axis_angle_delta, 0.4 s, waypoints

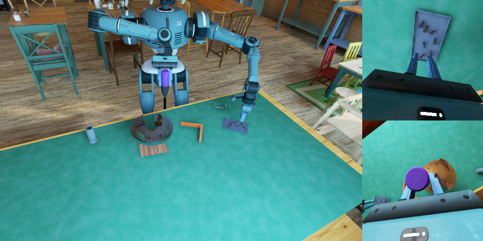R 531 -61 355, 58 -6 -81, -10 -100 0, 35. L 502 400 80, 0 0 -100, -89 45 0, 23. Base. Camera 1368 -167 876, -73 17 -66, 18 98 6

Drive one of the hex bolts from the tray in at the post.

right position: 0.0 0.0 0.1; rotation: -0.11 -0.99 -0.04 0.1; gripper: 0.1
left position: -0.8 -0.3 -2.1; rotation: 0.00 0.01 1.00 16.9; gripper: 1.7
